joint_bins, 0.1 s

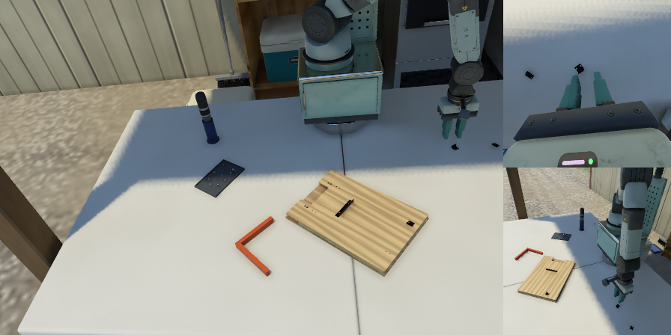R joints -57 50 6 119 -23 13 -100, 190 326 815, 0 -1 -100, 6 -100 1, 27. Camera 1205 -51 1654, -72 -19 -67, -10 98 -16

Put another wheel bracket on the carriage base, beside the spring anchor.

128 128 128 128 128 128 128 72
